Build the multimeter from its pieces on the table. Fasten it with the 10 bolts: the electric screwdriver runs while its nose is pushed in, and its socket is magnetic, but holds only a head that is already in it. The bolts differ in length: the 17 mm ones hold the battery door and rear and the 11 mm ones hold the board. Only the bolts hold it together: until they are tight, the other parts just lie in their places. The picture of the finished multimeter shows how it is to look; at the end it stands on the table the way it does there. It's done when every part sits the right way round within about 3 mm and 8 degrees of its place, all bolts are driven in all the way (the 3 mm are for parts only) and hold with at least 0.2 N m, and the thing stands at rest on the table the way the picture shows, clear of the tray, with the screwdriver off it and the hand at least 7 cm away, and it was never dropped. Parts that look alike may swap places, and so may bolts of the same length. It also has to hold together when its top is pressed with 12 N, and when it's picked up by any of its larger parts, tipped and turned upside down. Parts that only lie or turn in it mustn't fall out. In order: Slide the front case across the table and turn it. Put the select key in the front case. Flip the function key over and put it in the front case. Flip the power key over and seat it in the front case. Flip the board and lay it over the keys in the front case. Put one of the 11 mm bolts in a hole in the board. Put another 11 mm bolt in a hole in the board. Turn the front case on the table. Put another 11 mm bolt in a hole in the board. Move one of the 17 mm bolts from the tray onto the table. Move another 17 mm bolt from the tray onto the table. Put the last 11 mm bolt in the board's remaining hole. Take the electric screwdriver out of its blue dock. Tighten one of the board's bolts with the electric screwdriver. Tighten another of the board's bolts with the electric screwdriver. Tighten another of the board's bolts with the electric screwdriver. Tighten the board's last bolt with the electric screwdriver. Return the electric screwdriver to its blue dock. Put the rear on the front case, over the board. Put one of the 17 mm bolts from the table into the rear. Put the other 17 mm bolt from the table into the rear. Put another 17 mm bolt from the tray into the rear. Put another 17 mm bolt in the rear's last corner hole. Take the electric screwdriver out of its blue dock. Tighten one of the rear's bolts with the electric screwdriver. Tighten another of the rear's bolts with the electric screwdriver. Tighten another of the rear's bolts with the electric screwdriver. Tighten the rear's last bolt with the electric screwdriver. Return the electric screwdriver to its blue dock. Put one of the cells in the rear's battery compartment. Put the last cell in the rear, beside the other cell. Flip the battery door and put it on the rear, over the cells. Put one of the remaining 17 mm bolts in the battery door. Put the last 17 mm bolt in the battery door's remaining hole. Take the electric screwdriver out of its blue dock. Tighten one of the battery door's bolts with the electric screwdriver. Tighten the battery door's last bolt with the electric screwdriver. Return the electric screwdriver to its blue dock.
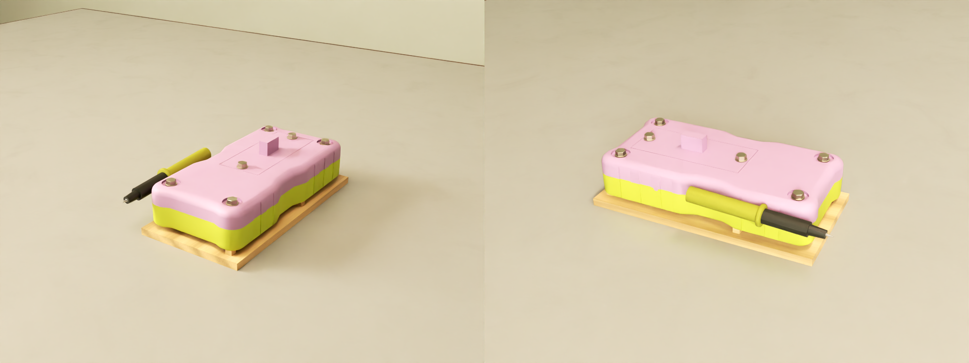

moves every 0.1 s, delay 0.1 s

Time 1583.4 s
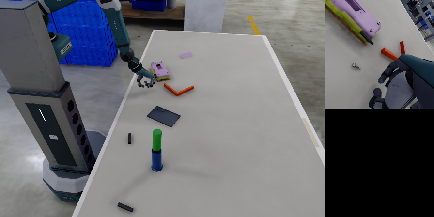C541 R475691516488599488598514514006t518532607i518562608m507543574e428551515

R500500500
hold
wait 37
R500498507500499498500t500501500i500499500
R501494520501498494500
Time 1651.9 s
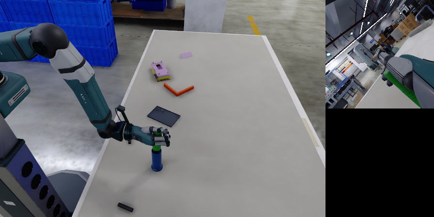C541 R505648393591500541541500409000t565595580i522559589m505560594e418567404

R501500500i500498496m500497496
R503500499i500497496m500497495
R505500499i500497495m500497495
R506501498i500497495m500497495
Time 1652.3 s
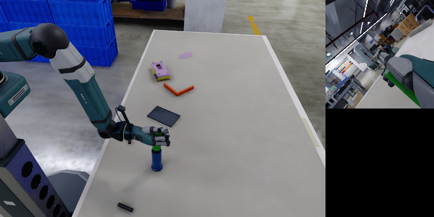C541 R505648393591500541541500409000t565595580i522556586m505556588e418567404

R506501499m500498495
R504501500i500498496m500498495
Ri500498495m500498495
Rm500498495
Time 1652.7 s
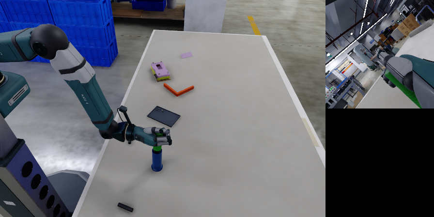C541 R507647392591500541541500409000t566595580i522554583m505554583e418568403

Ri500498495m500498495
Rt498501500m500498495
Ri500498495
R502501503m500498495
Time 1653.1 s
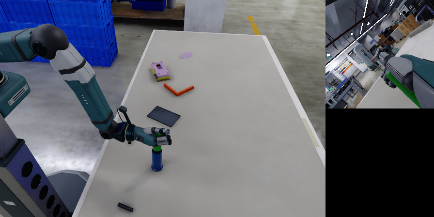C541 R507647391591499541541500409000t566595580i522553582m505552581e418568403

R502492503i500498495
R502481503m500498495
R502468503i500498495
R500461503m500499495
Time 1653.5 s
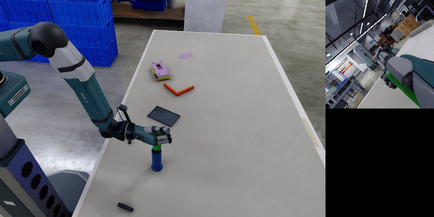C541 R507646391591499541541500409000t566595580i522551581m505550580e417565403

R500455502i500498495m500499495
R500452502
R500452502m500499495
R499455502499500501500i500498495m500499494
